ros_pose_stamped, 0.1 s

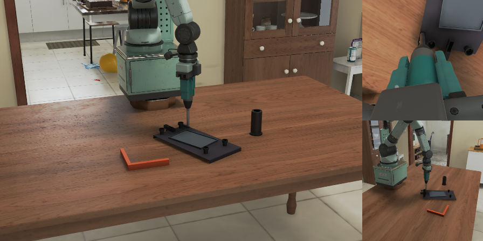R 349 38 142, -1 0 -100, 71 -70 0, 37. Camera 1975 -529 685, -89 30 -35, 32 95 -1
pose: {position: {x: 0.3491, y: 0.0384, z: 0.1418}, orientation: {x: -0.923, y: -0.386, z: 0.004, w: 0.001}}
gripper: {position: 0.0367}

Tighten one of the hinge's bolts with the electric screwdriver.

pose: {position: {x: 0.3489, y: 0.0376, z: 0.1380}, orientation: {x: -0.923, y: -0.385, z: 0.003, w: -0.001}}
gripper: {position: 0.0000}
